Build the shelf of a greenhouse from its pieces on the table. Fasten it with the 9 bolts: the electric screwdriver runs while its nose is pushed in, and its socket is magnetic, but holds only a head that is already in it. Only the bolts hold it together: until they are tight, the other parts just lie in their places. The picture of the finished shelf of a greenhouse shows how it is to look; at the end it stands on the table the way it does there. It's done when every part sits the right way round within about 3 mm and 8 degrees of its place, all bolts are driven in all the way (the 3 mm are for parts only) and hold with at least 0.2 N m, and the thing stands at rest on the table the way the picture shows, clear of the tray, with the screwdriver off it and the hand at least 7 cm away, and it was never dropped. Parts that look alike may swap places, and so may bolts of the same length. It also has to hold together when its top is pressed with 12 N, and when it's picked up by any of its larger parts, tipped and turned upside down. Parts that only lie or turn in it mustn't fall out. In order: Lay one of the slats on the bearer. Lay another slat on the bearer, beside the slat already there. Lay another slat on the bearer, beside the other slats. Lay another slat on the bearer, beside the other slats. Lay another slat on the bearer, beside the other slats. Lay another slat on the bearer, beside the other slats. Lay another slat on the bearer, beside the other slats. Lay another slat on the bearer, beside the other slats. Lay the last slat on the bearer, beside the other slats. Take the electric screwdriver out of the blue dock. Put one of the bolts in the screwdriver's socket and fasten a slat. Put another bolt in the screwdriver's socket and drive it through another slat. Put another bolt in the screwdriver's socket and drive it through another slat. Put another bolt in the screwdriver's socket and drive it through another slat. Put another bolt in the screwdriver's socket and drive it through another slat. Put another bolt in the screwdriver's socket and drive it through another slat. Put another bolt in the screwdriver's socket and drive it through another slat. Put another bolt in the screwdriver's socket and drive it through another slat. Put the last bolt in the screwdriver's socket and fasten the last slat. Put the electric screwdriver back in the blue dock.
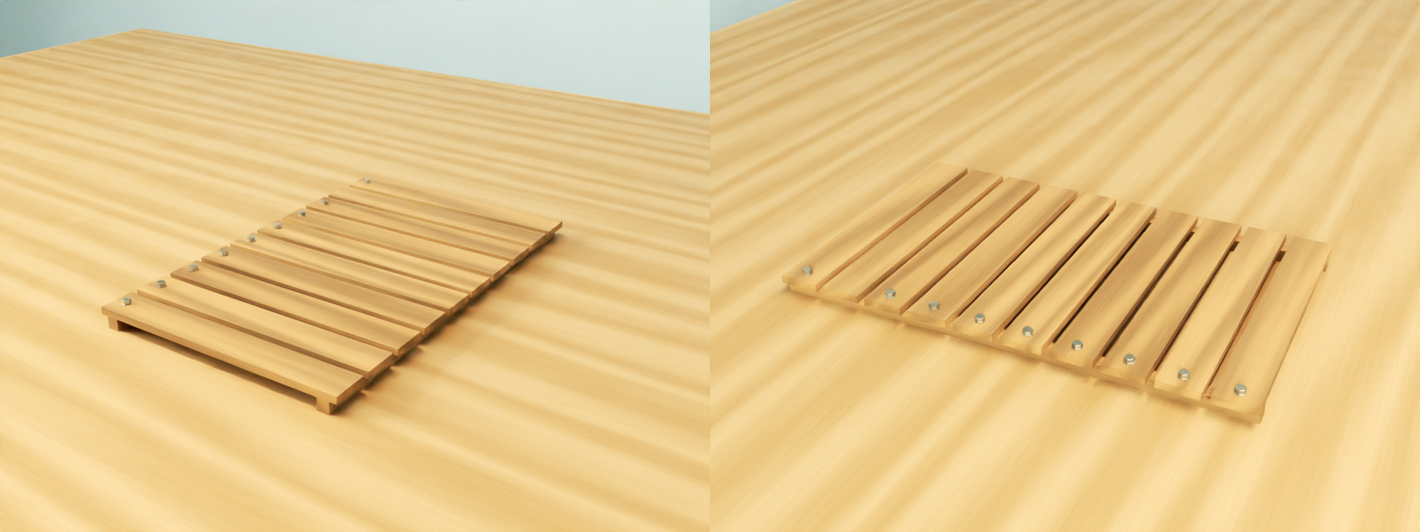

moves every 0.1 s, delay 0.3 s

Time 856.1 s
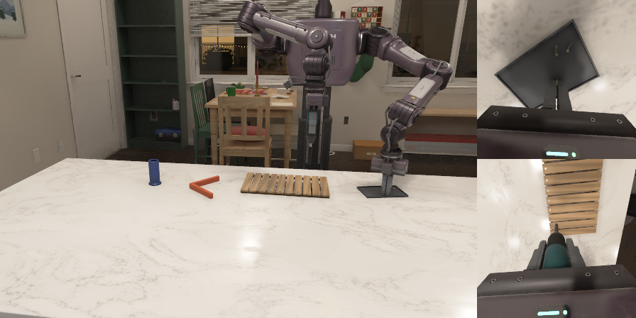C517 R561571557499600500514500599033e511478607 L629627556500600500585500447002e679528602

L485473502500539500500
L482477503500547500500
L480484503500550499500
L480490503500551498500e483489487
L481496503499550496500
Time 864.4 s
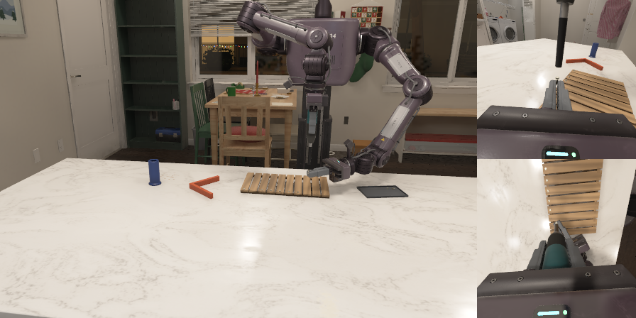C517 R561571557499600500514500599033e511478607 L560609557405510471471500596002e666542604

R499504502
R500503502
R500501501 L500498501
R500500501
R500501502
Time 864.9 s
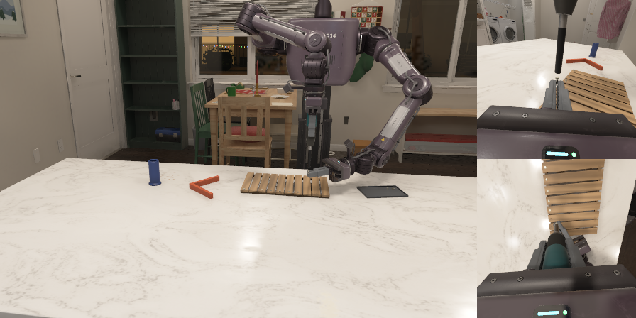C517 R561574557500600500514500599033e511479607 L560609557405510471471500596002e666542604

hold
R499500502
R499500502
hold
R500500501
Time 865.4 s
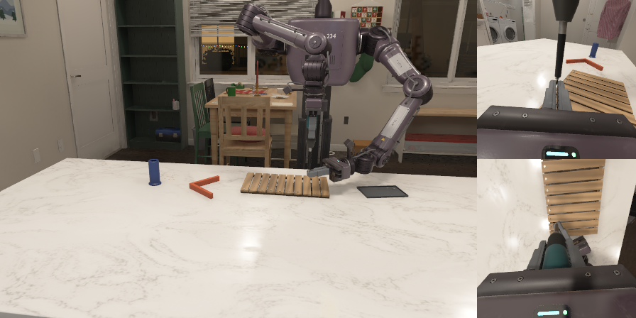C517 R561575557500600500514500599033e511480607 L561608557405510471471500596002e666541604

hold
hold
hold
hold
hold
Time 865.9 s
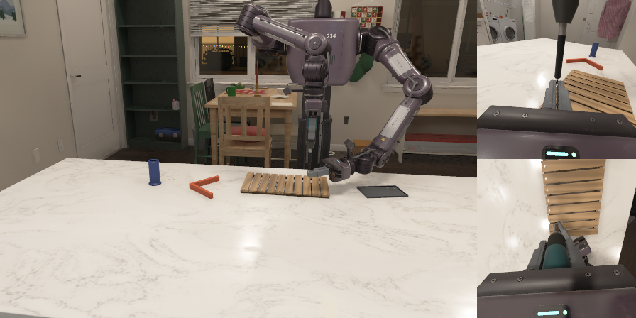C517 R561576557500600500514500599033e511480607 L561609557405510471471500596002e666541604

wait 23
R499500502
R500501502
R500502501
R500503501
R499503502
R499504502
R499504502
R500504502 L499497501499500501508
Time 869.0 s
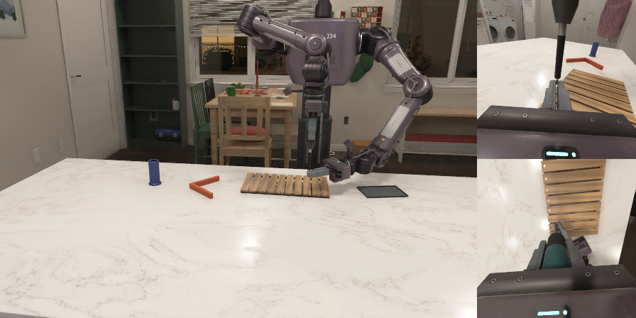C517 R561576557500600500514500599033e511481606 L561609557405511471471500596002e666541604

R500505502
R501505502
hold
hold
R500500502 L499497501500500501500
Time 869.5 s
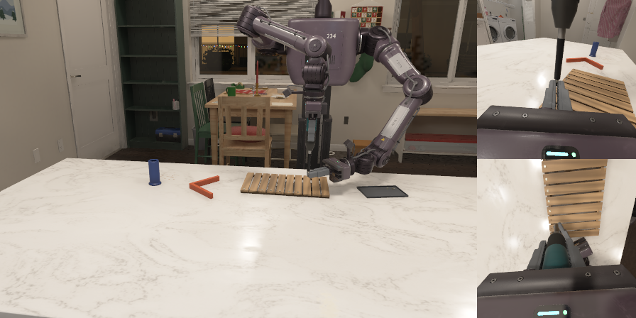C517 R561578557500600500514500599033e511482606 L561609557405511471471500596003e666541604

R500499502
R501498502
R501497502
hold
L500499502
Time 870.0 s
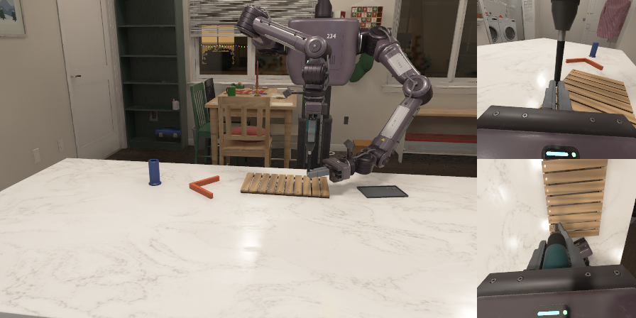C517 R561578557500600500514500599033e511482606 L561609557405510472471500596003e666542604

hold
hold
hold
hold
hold
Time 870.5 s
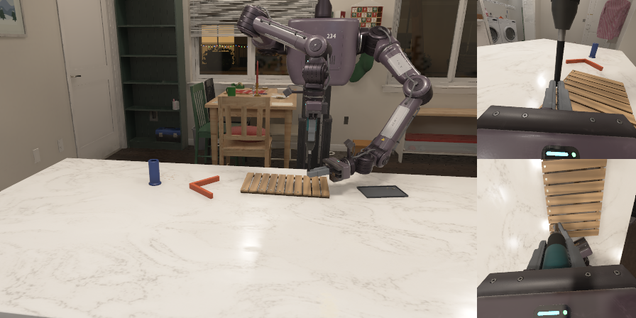C517 R561577557499600500514500599033e512481606 L561608557405510471471500596003e666542604

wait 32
L499499501500500500514
L499499501500500500510
hold
hold
R499497501 L504499502
R499496501 L510499503
R499494502 L516500504501500497500
R499493502 L520503504502499492500
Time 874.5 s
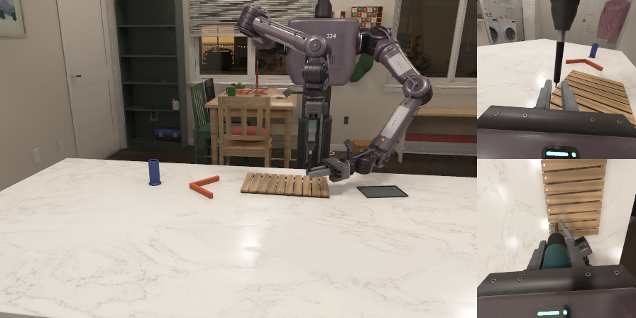C517 R561578557500600500514500599033e511482606 L560608557405510471471500596017e666542604

R500493502 L520508501504498485500
R500494501 L515513498507497477500
R499498499 L512516495508496473500e510470489
R498505496 L512517495509496473500
R498511495 L511515498508497477500
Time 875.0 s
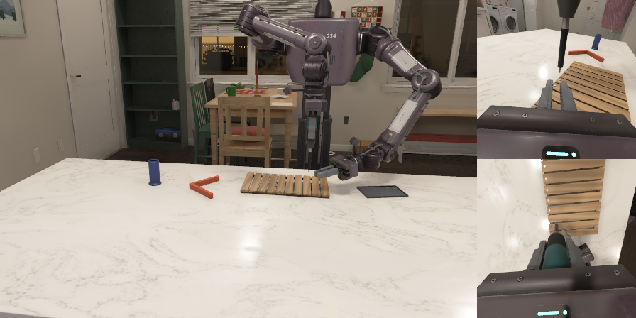C517 R561576557500600500514500599033e511481607 L568610558406519470470500595013e674534603

R499514494 L508512499505498485500
R499514494 L504511500502499493500
R499514495 L501510500
R499513497 L500508501
R499511498 L499504501
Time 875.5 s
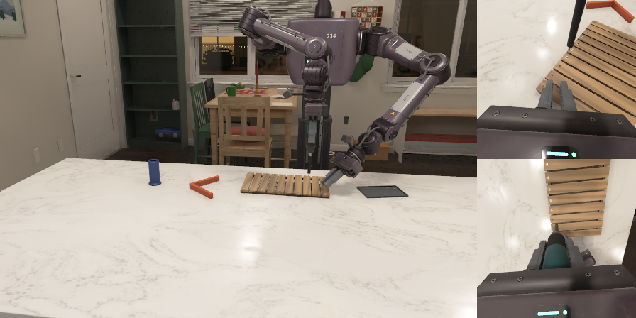C517 R561580554500600500514500599033e513483606 L575619556427562472463500593013e675522598

R499508500 L500503501500500499500
R499505501 L500504502
R500503501
hold
hold
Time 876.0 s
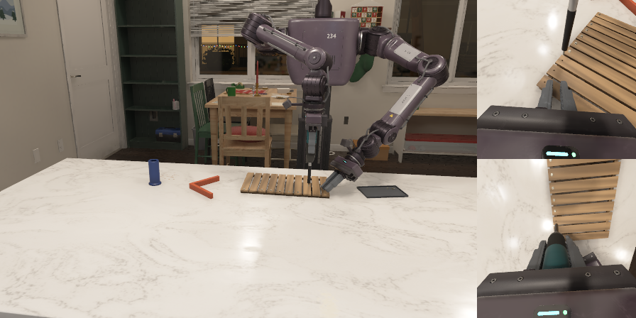C517 R561587552500600500514500599033e515488604 L575622556428563471463500593013e674523597

hold
hold
hold
hold
hold
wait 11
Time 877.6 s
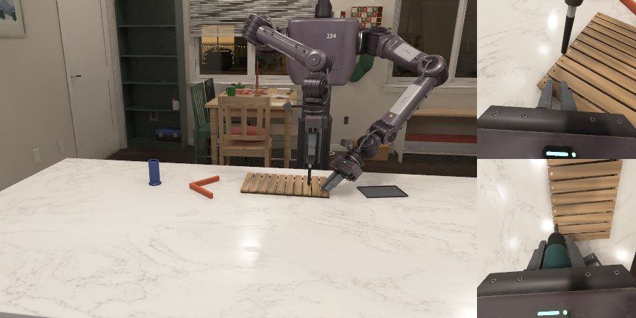C517 R561588552500600500514500599033e516489604 L575622555428563471463500593013e673524597

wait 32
R499500501
R498503501
R498505501e505501499
R498505501
R499504501
R498503502
R498502502
R499501501
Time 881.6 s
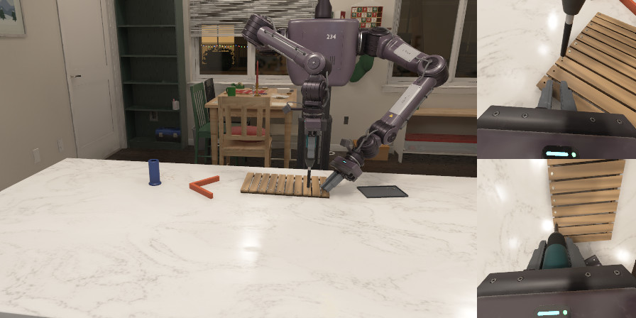C517 R561590552500600500514500599033e516489604 L575622556428563471463500593013e674524597

R500501501
hold
R499500501
R499500501
R499501501
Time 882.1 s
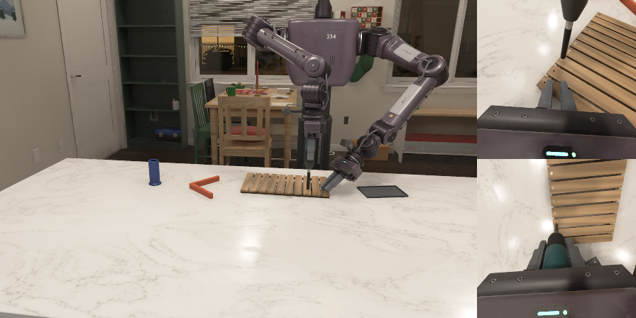C517 R560592552500600500514500599033e516490604 L575622556428563471463500593013e674524597

R499502501
L501504502
R499502501
hold
hold
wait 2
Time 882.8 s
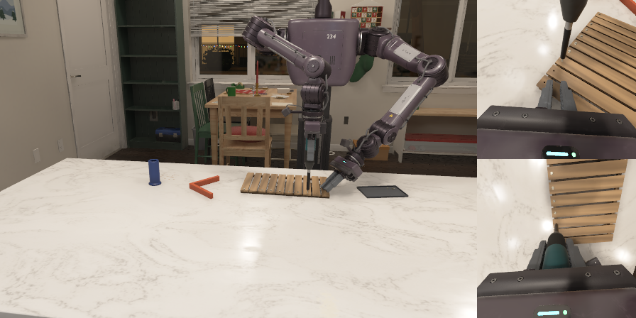C517 R560593552500600500514500599033e517491604 L575622556428563471463500593013e673524597

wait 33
R499501501
R498500501
R498500500
hold
R498501500
hold
R497501501
R498500501
R499499501
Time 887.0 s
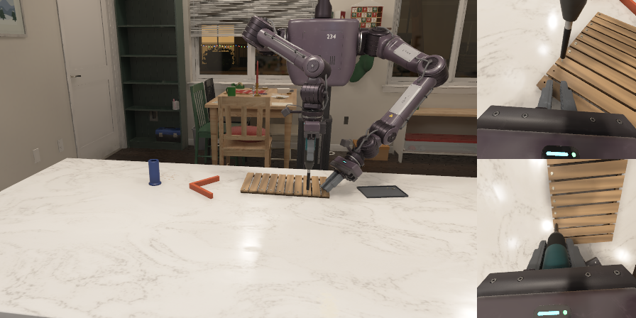C517 R560593552501600501514499599033e517491604 L575622556428563471463500593013e674524597

R501499501
hold
hold
hold
hold
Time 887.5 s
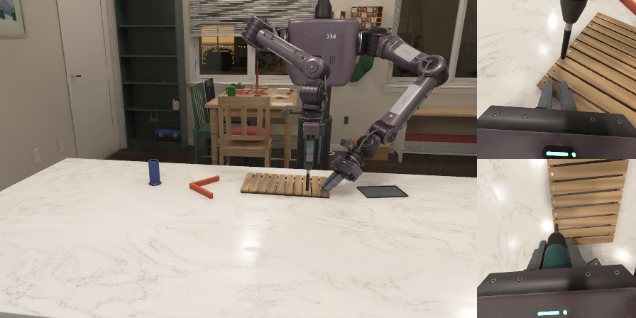C517 R560593552501600500514500599033e516491604 L575622555428563471463500593013e674524597

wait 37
R499501502
R500503502
R500504502
R499504502
R499505502
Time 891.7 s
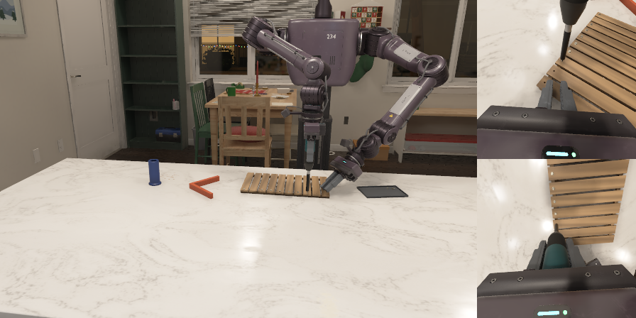C517 R560594552500600500514500599033e516491604 L575622555428563471463500593013e674524597

R499506502
hold
R499505501
hold
hold
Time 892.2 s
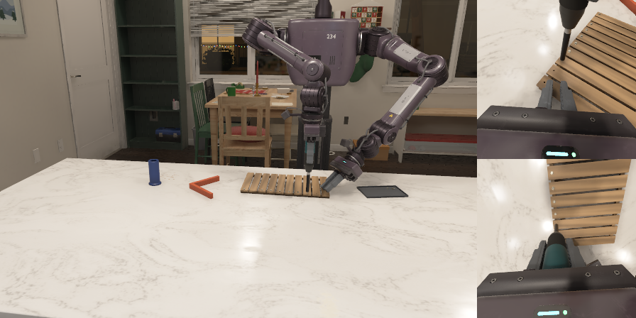C517 R560595552500600500514500599033e517492603 L575622556428563471463500593013e673524597

hold
hold
hold
R499504502
hold
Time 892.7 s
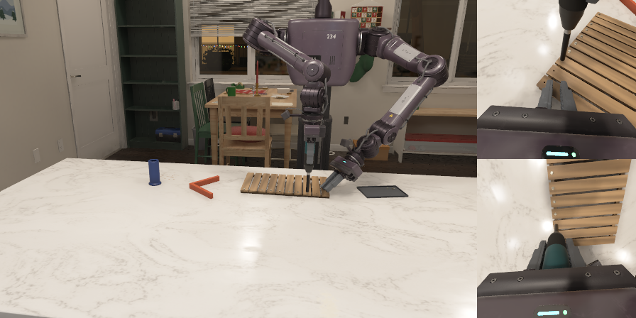C517 R560596552500600500514500599033e517493603 L575622556428563471463500593013e673524597

R499504501
R499505501
hold
hold
hold
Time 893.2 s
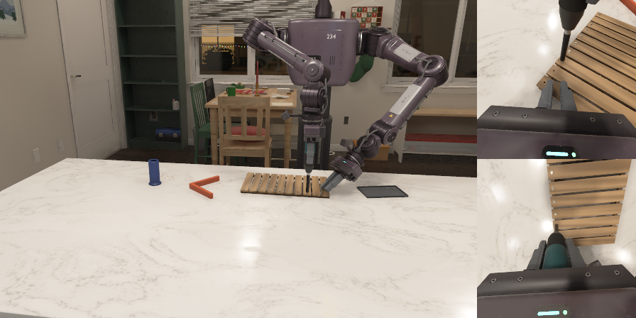C517 R560596552500600500514500599033e517493603 L575622556428563471463500593013e673524597

R500505502
hold
hold
R499505502
hold
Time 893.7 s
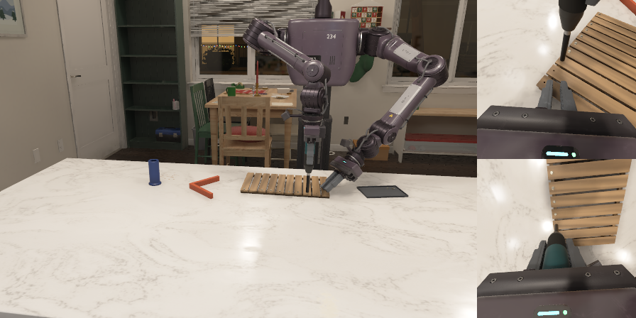C517 R560596552500600500514500599033e517493603 L575622556428563471463500593013e673524597

hold
hold
hold
hold
hold
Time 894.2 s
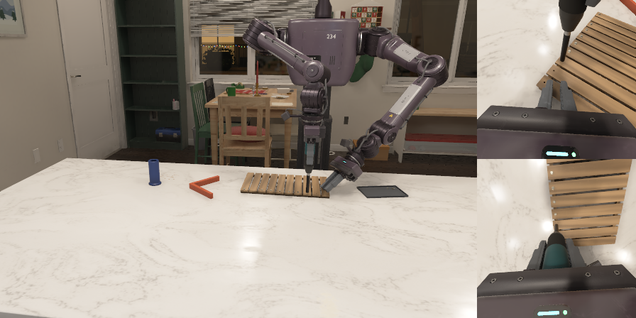C517 R560596552500600500514500599033e517493603 L575622556428563471463500593013e673524597

R499504501
hold
hold
R500504502
hold
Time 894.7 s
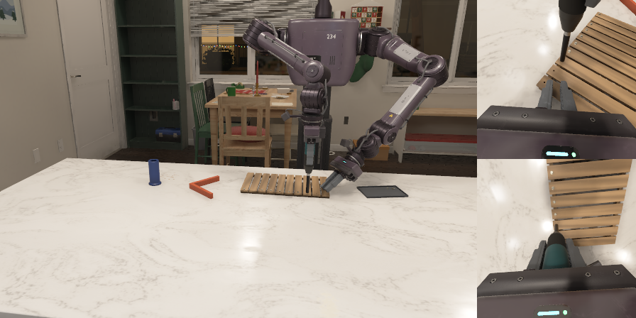C517 R560596552500600500514500599033e517493603 L575622556428563471463500593013e673524597

R499505501
hold
hold
hold
hold
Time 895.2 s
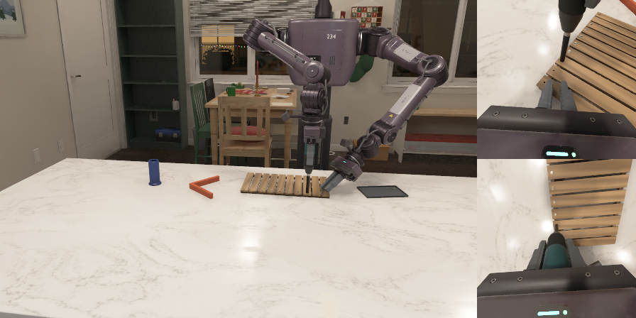C517 R560597552500600500514500599033e517493603 L575622556428563471463500593013e673524597

hold
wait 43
R499503502
R499501502
R499497501
R499492501
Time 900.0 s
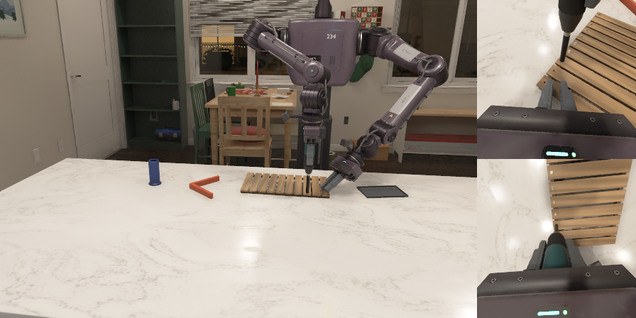C517 R560597552500600500514500599033e517493603 L575622556428563471463500593013e673524597

R499487501
R499480502
R501475505 L501502503
R502469506 L501499503
R502465509 L502491502501500498500
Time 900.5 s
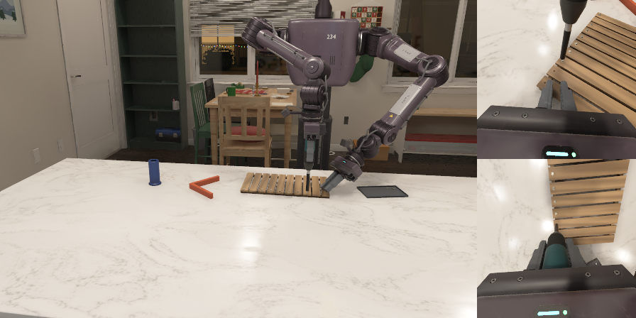C517 R560592552500600500514500599033e516491604 L575622555428563471463500593013e674524597

R503463513e495477506 L504481502501500497500
R503468513 L512476504504500490500
R501477510 L525477506508499481500
R500488506 L536484507511494475500
R500495502 L543494509514486471500e488468489
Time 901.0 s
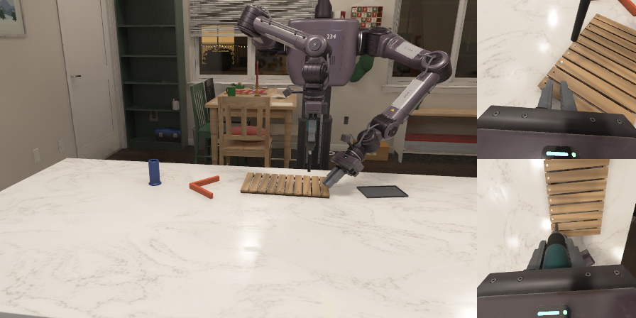C517 R561575556500600500514500599033e512481606 L577617556431567473463500593013e676520597

Re504501499 L545499510518476471500
L546499509519468472500
L545496510518462478500
R499500503 L544494514516458484500
L544490513512456491500
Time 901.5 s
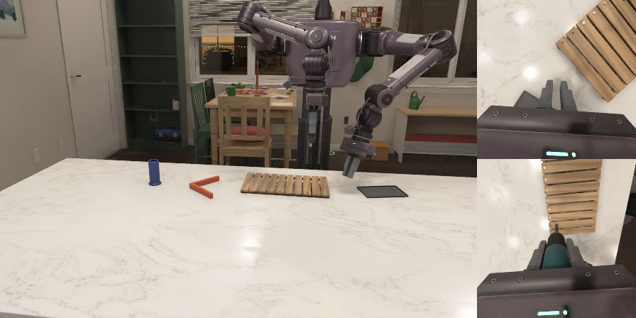C517 R562571557500600500514500599033e511478608 L598612561475596485439497579013e674503593

L545488512506455496500
L538489510502461499500
L527491508500472500500
L514494505500485499500
L504498502
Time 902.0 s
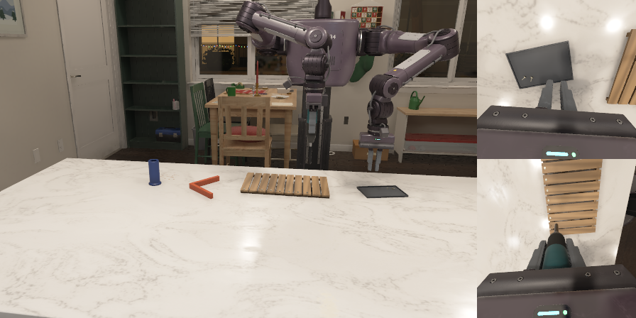C517 R561571558500600500514500599033e511478608 L622607567499600499401499511013e678501595

L499499501500499500500
hold
hold
hold
hold
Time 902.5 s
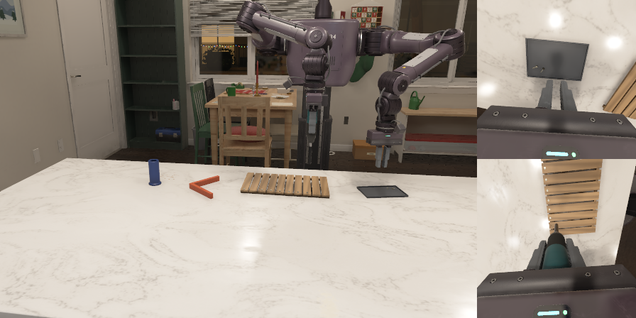C517 R561571557500600500514500599033e511478608 L627605568499600499400499491013e685501599

hold
L499500501
hold
hold
hold
hold
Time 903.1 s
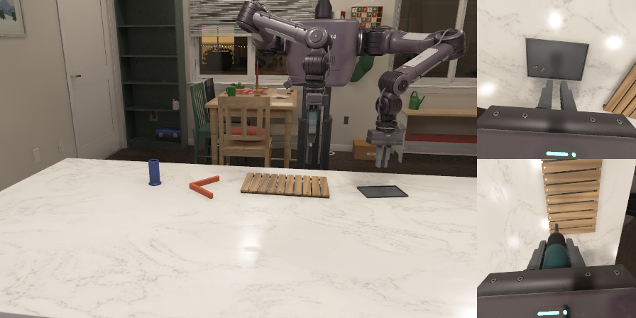C517 R562571558500600500514500599033e511478608 L627605568499600499400499491013e685501599

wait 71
L502502502500505500500
L505506503500512500500
L511512505500523499500
L517518506500534499500e503500502
L520522507500539500500
L519522507500540500500
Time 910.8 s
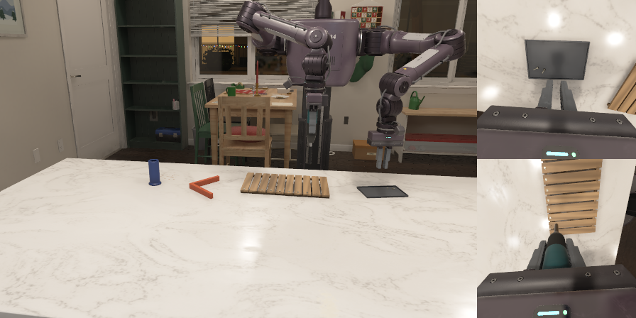C517 R562571558500600500514500599033e511478608 L628606569499600499400499497013e686501600

L516518507500534500500e506509505
L511511505500524500500
L506505504500513500500
hold
hold
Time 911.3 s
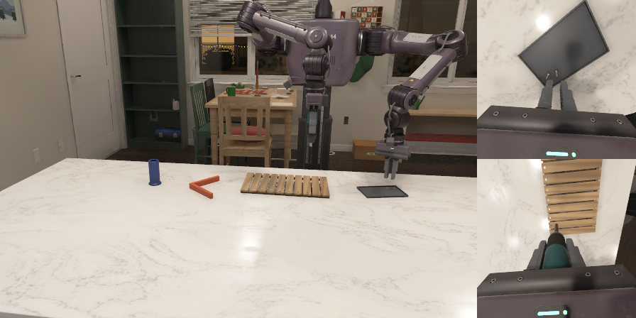C517 R562571558500600500514500599033e511478608 L638618572500600500422500563013e689503602

hold
hold
L500499502
hold
hold
hold
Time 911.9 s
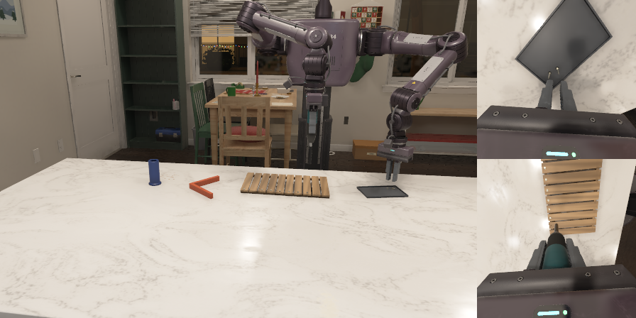C517 R562571558500600500514500599033e511478608 L639619573500600500430500571013e690504603

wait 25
L499499500
L496501497
L492504493
L488506491
L487506490500499500500
L490507493
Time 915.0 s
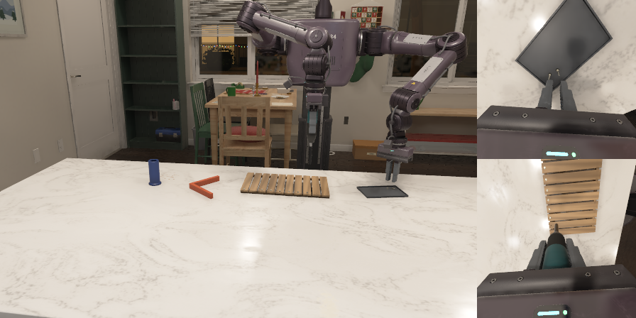C517 R562571558500600500514500599033e511478608 L639620572500600500430500571013e689504602

L495507497
L499506500
L500504501
L500502501
hold
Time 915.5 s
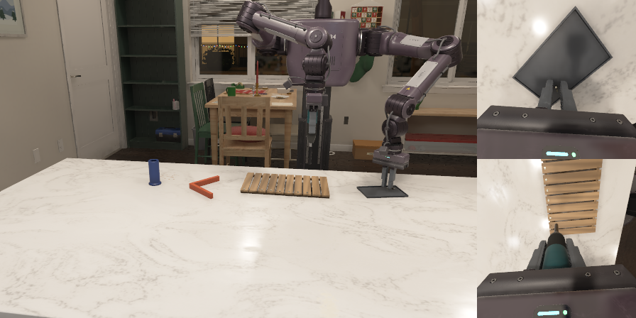C517 R562571557500600500514500599033e511478608 L634624567500600500429499570013e683507598

L499500501
L499501501500500500497
L500500501500500500508
hold
hold
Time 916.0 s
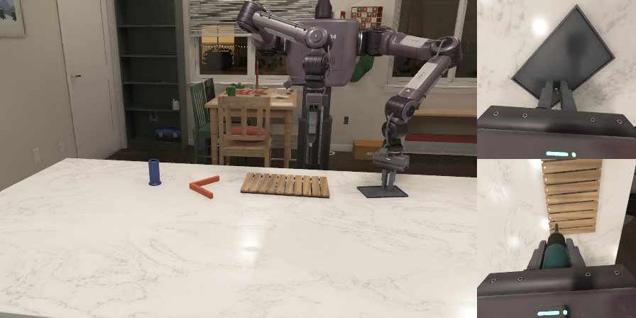C517 R562571558500600500514500599033e511478608 L634626567500600500429500570013e683508598

L499499501499500500497
hold
hold
hold
hold
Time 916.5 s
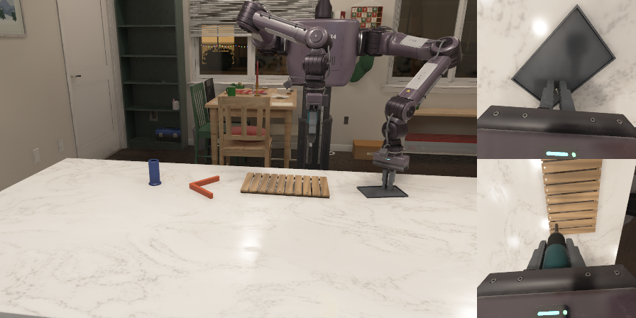C517 R562571558500600500514500599033e511478608 L634626567499600500429500570009e683508598

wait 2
L497499501
L495500499
L493500498
L493500498
L493500499
L494500499500500500504
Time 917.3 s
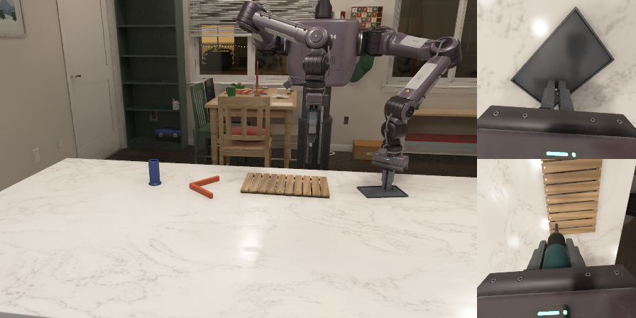C517 R562571558500600500514500599033e511478608 L633626567499600500429500570006e682508598

L496500499
hold
hold
hold
hold
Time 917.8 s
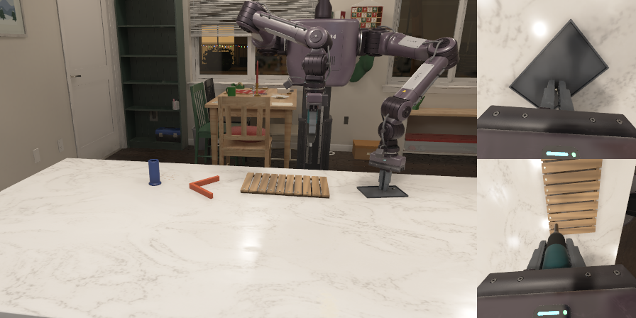C517 R562571558500600500514500599033e511478608 L630626565499600500429500570006e680509596

L499499502
L501499504
L503499505
L505499506
L505499506
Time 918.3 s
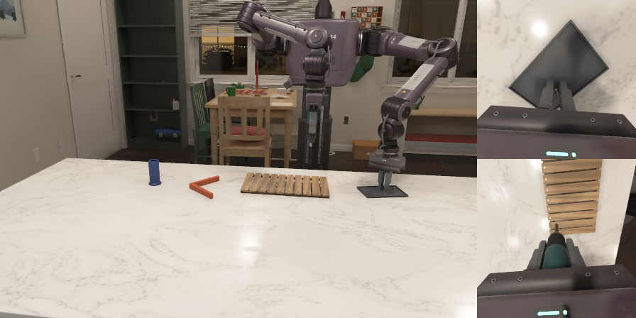C517 R562571558500600500514500599033e511478608 L630626565499600500429500570010e679509596

L505499507
L505499507
L503500504
L501501502
hold
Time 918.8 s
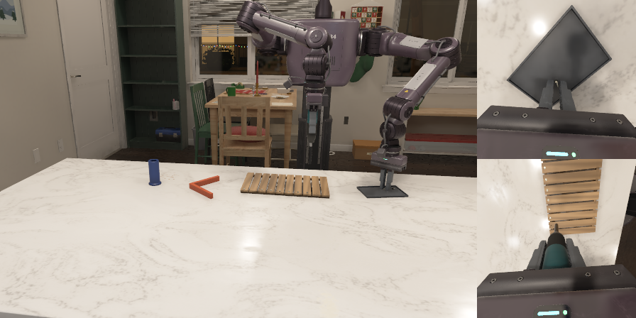C517 R562571558500600500514500599033e511478608 L633626568499600500429500570010e682509598

L499500502500500500497
L500500502500500500508
hold
L499500502500500500497
hold
L499500501500500500497
